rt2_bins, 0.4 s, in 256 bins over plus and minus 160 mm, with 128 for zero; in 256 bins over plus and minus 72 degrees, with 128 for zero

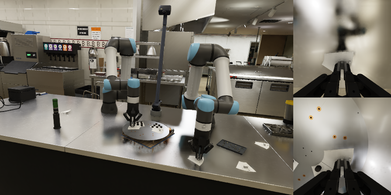R 417 -89 70, -1 0 -100, 32 -95 0, 7. L 614 336 31, 0 0 -100, -2 100 0, 7. Camera 1476 231 532, -95 -21 -25, -23 97 5

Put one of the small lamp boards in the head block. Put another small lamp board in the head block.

0 128 128 129 128 128 128 189 128 128 128 128 128 128 242
